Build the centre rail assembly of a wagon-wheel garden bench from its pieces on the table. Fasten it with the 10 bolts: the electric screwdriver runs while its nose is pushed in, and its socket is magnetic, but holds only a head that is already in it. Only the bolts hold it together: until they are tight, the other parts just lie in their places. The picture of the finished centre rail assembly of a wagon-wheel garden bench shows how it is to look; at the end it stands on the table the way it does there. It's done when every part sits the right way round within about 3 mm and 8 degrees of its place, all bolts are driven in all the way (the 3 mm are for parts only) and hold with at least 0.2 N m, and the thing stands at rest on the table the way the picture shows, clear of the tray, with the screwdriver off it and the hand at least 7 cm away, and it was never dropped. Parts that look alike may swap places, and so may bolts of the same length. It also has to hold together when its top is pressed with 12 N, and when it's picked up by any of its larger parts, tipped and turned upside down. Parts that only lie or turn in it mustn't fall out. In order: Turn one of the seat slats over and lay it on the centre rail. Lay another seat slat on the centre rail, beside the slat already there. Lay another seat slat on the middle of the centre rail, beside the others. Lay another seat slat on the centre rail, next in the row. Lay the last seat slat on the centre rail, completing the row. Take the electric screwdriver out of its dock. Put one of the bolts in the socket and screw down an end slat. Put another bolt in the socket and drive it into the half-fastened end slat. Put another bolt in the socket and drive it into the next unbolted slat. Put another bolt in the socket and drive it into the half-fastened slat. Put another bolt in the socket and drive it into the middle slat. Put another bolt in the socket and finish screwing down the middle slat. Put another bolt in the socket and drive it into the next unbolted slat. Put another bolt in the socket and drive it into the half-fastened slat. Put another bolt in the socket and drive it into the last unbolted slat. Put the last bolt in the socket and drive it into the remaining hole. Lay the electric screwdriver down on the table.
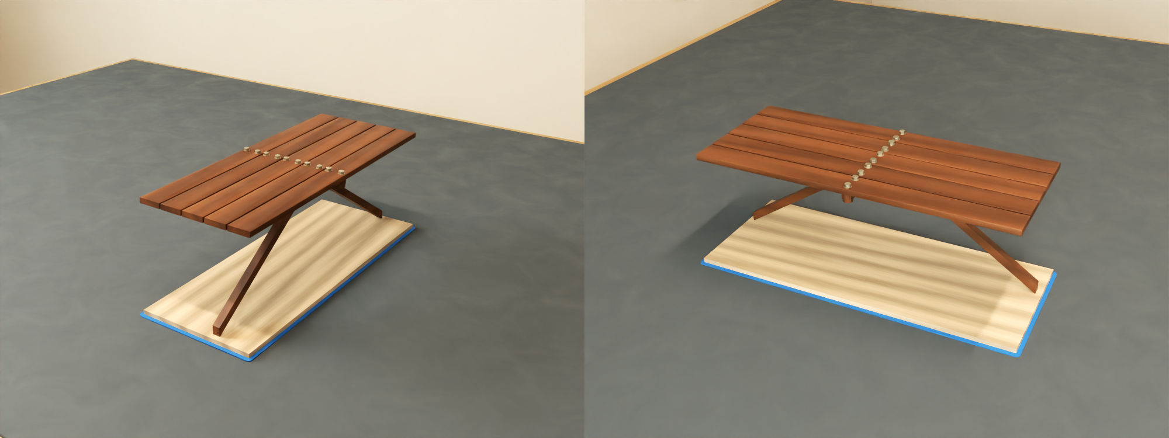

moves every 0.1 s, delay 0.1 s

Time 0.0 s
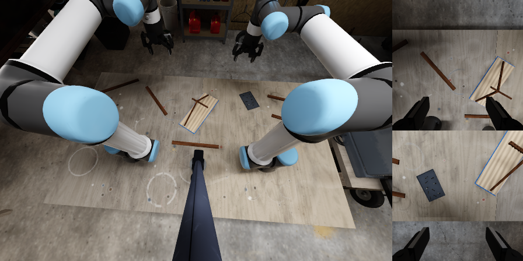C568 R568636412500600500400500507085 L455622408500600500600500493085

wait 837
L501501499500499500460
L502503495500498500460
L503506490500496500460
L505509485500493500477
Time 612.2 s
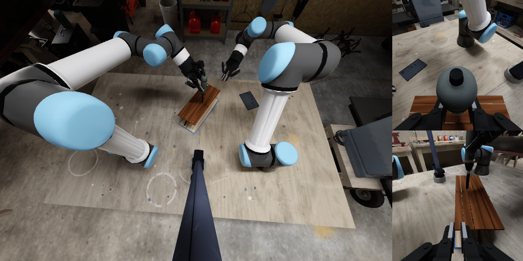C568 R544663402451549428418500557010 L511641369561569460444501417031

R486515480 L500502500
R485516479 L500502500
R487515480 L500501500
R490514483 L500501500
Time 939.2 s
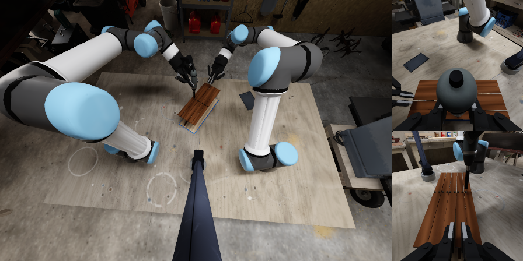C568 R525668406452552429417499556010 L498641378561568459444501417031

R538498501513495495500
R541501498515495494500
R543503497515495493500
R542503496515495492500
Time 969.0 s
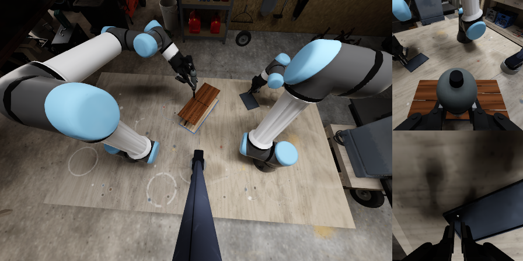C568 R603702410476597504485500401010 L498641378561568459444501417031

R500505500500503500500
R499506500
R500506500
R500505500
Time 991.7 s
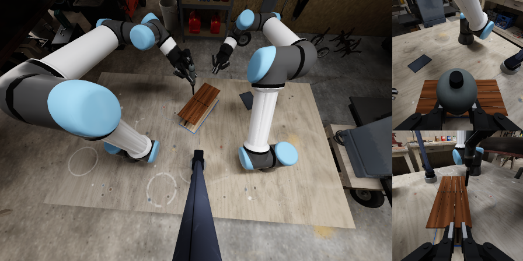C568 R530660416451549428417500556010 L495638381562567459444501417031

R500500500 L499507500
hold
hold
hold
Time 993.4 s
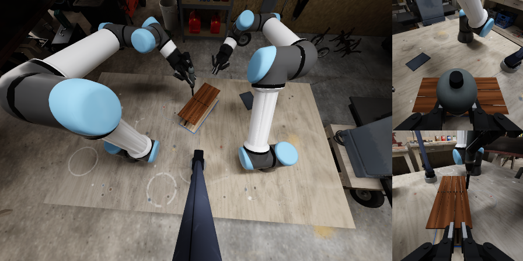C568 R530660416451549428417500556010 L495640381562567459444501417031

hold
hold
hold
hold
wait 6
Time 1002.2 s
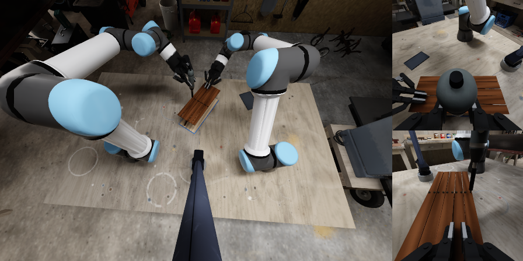C568 R519675400451549428417500556010 L495643380562567459444501417031

L500503500
L500503500
L500504500
L500504500
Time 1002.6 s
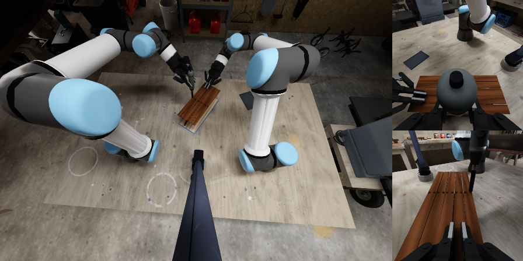C568 R519675400451549428417500556010 L495644380562567459444501417031

hold
hold
hold
L500503500
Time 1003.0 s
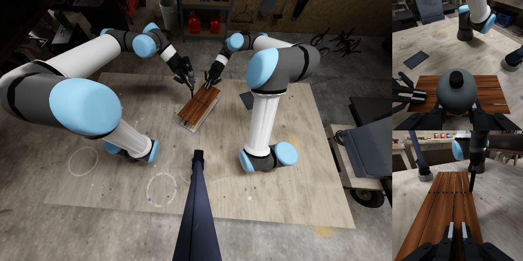C568 R519675400451549428417500556010 L495645380562567459444501417031

hold
hold
hold
L500503500
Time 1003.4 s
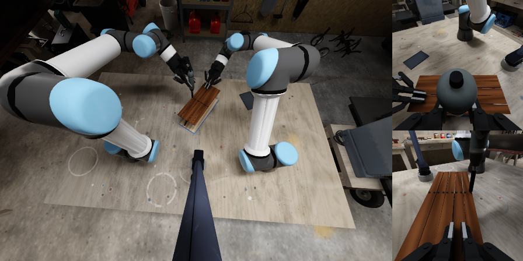C568 R519675400451549428417500556010 L494645380562567459444501417031

hold
hold
L500503500
hold
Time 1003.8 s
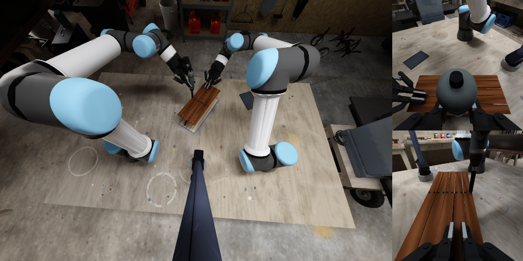C568 R519675400451549428417500556010 L494645380562567459444501417031

hold
hold
L500503499
hold
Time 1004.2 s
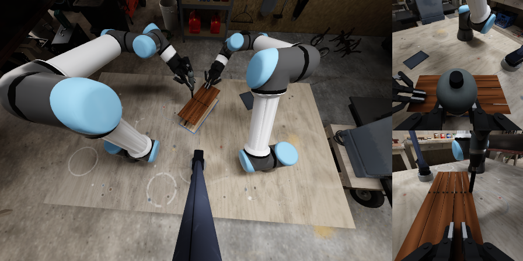C568 R519675400451549428417500556010 L494645380562567459444501417031

L500503500
hold
hold
hold
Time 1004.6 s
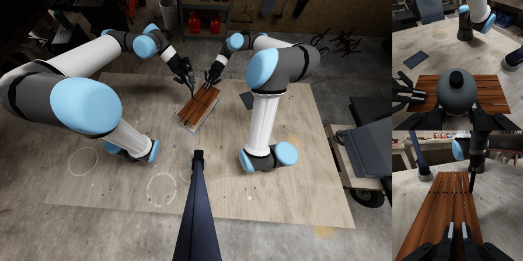C568 R519675400451549428417500556010 L494645380562567459444501417031

L500503499
hold
hold
L500503500
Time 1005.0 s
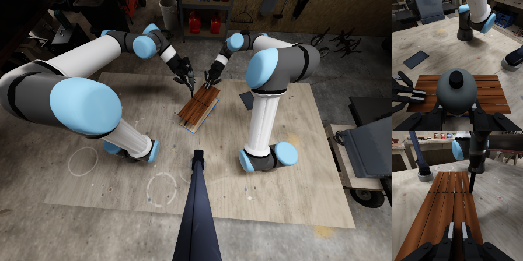C568 R519675400451549428417500556010 L494645380562567459444501417031

hold
hold
hold
L500503500
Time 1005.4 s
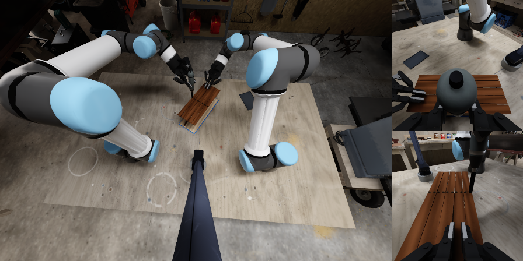C568 R519675400451549428417500556010 L494646380562567459444501417031

hold
hold
L500503499
hold
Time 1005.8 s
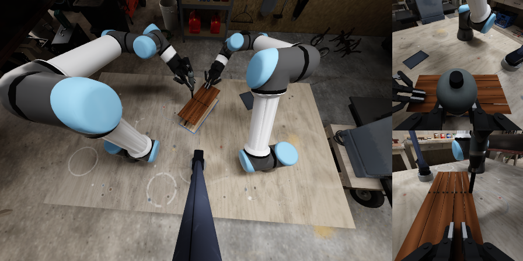C568 R519675400451549428417500556010 L494646380562567459444501417031

hold
L500503500
hold
hold
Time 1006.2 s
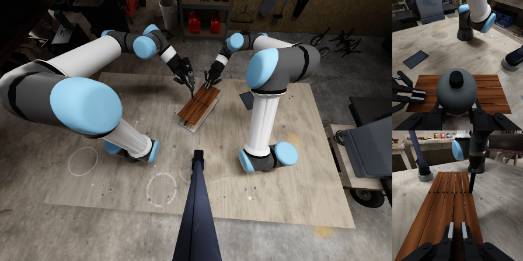C568 R519675400451549428417500556010 L494646380562567459444501417031

L500503499
hold
hold
L500503500
hold
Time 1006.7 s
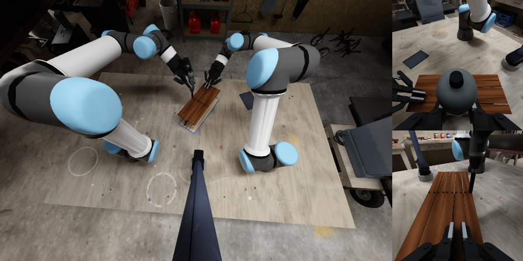C568 R519675400451549428417500556010 L495646380562567459444501417031

hold
hold
hold
hold
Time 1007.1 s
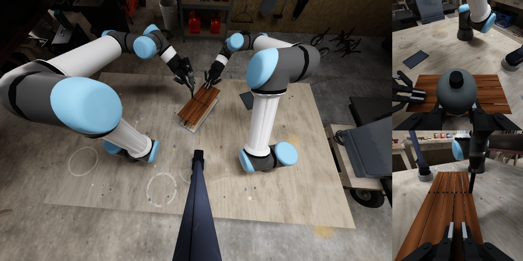C568 R519675400451549428417500556010 L495646380562567459444501417031

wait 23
L500501499
L500499500
L500498500
L500497500
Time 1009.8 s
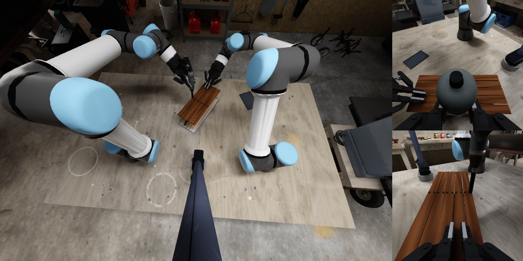C568 R519675400451549428417500556010 L495645380562567459444501417031

L500495500
L500491500
L500490500
R500502500 L500491500
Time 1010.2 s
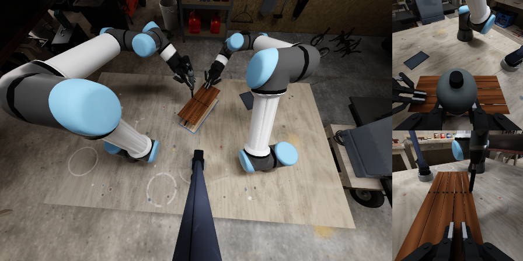C568 R519675400451549428417500556010 L495642380562568460444501417031

R502499502 L500495500
R504494505500500500500
R506488509
R508484513
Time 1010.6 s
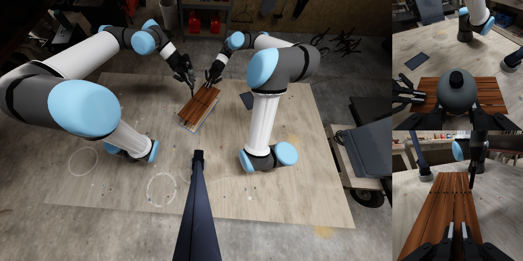C568 R521672402451549428417500556010 L495641380562567459444501417031

R512481518
R515478522
R518475527
R520474530
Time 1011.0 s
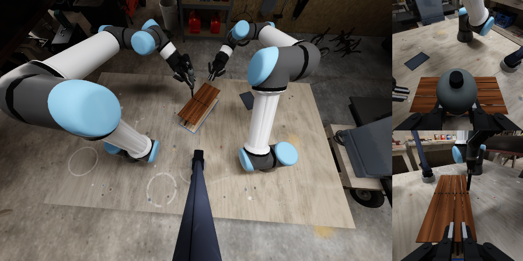C568 R526664410451550428418500557010 L495641380562567459444501417031

R520476529
R518478527
R515482523
R512487517
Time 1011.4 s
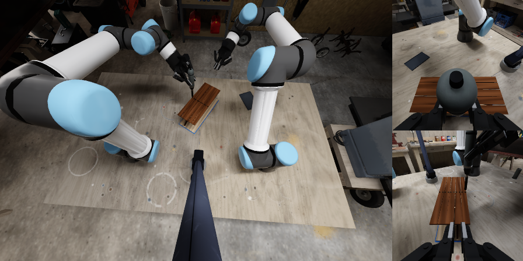C568 R535653423451550429417500556010 L495641380562567459444501417031

R509490513
R506493509
hold
R501500501
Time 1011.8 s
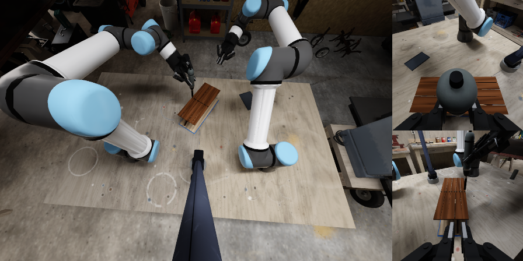C568 R538650427451549428417500556010 L495641380562567459444501417031

hold
hold
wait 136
L500497500
L499494501500499501500
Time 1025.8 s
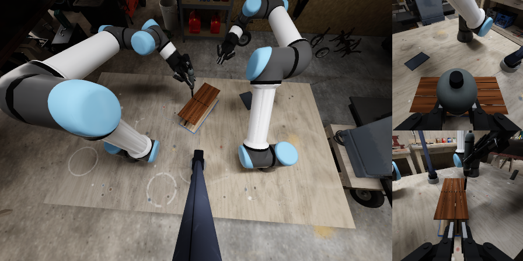C568 R538650427451549428417500556010 L495641380562567459444501417031

L496496503501498505500
L492506505501495510500
L487516507501492515500
L482522509501490520500
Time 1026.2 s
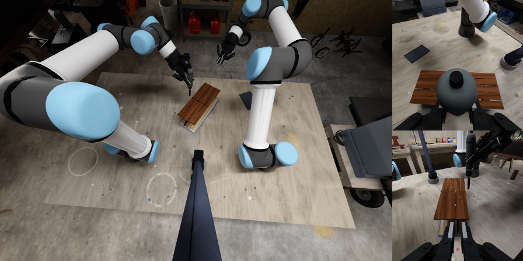C568 R538650427451549428417500556010 L491644382554576464450494413031

L477526511502488525500
L474531511503486529500
L472534513503484532500
L471535514503484533500
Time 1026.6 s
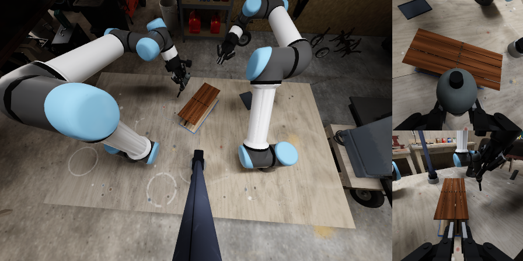C568 R538650427451549428417500556010 L482655386530592473470482406031

L471535515503484534500
L471537516503483534500
L471537515503483535500
L470536512503484535500
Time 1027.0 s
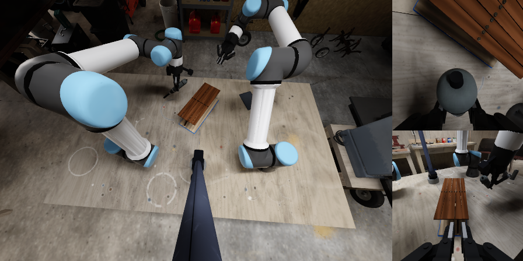C568 R538650427451549428417500556010 L468673394483596479509480402031

L470536512503484534500
L470536513503485533500
L474535512502487529500
L481534508501490522500
